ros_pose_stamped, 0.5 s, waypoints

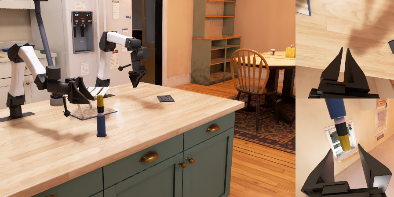R 589 -183 167, 82 57 -9, -57 82 3, 62. L 405 282 135, 21 -3 -98, 1 100 -3, 11. Camera 1772 -1031 548, -67 70 -25, 72 69 0
right_pose: {position: {x: 0.5895, y: -0.1828, z: 0.1670}, orientation: {x: -0.210, y: 0.709, z: 0.211, w: 0.639}}
right_gripper: {position: 0.0619}
left_pose: {position: {x: 0.4052, y: 0.2824, z: 0.1352}, orientation: {x: 0.003, y: 0.994, z: -0.013, w: 0.107}}
left_gripper: {position: 0.0108}

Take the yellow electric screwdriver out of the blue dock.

right_pose: {position: {x: 0.5942, y: -0.1818, z: 0.1650}, orientation: {x: -0.223, y: 0.704, z: 0.201, w: 0.643}}
left_pose: {position: {x: 0.4333, y: 0.4041, z: 0.0916}, orientation: {x: -0.267, y: 0.960, z: 0.020, w: 0.085}}
